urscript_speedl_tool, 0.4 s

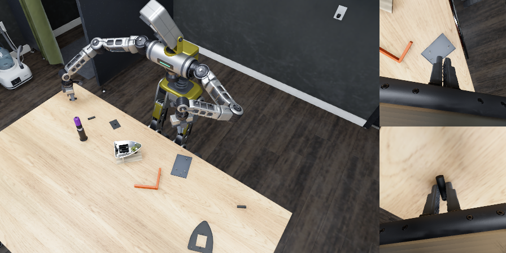R -739 1445 1437, 0 100 -1, 38 -1 -93, 14. L 11 1212 988, -2 100 2, 94 1 35, 4. Base. Camera 2222, 4 76 64, 100 -5 0

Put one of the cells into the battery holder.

speedl(in_tool([0.009, 0.016, -0.051, -0.03, 0.01, -0.02]), a=5) # right
rq_move(230) # right
speedl(in_tool([0.139, -0.139, 0.041, 0.23, 0.58, -0.30]), a=5) # left
rq_move(197) # left
set_base([0.000, 0.000, 0.000])
